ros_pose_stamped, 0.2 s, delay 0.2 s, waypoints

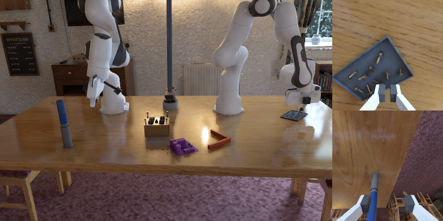R 587 -267 231, 12 -21 -97, 98 17 8, 56. L 136 752 41, 0 0 -100, -27 96 0, 8. Camera 1678 177 585, -93 -12 -34, -11 99 -4
right_pose: {position: {x: 0.5873, y: -0.2673, z: 0.2312}, orientation: {x: 0.641, y: 0.758, z: -0.042, w: 0.112}}
right_gripper: {position: 0.0559}
left_pose: {position: {x: 0.1357, y: 0.7521, z: 0.0407}, orientation: {x: 0.134, y: -0.991, z: 0.001, w: 0.001}}
left_gripper: {position: 0.0079}

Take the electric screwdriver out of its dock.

right_pose: {position: {x: 0.5901, y: -0.3129, z: 0.2549}, orientation: {x: 0.663, y: 0.743, z: -0.026, w: 0.083}}
left_pose: {position: {x: 0.1362, y: 0.7520, z: 0.0410}, orientation: {x: 0.134, y: -0.991, z: 0.001, w: 0.001}}
left_gripper: {position: 0.0089}
